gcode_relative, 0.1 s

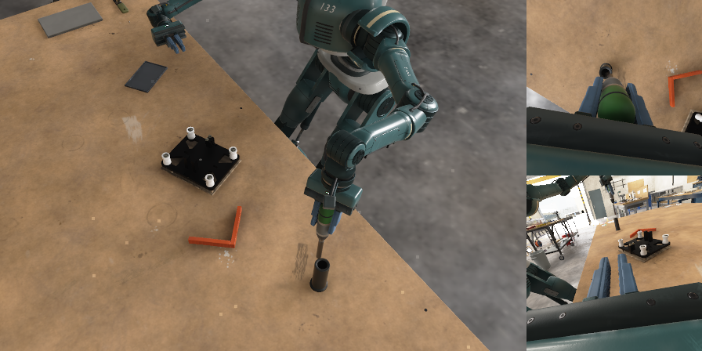R 441 -311 161, 9 100 0, 100 -9 0, 13. L 526 582 290, 24 11 -97, 43 -90 0, 33. Base. Camera 984 1031 1256, -34 -52 -78, -83 55 0

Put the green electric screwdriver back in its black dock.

T2 G91 G1 X0.2 Y2.4 Z-3.1 A0.0 B0.0 C0.0 S0.5
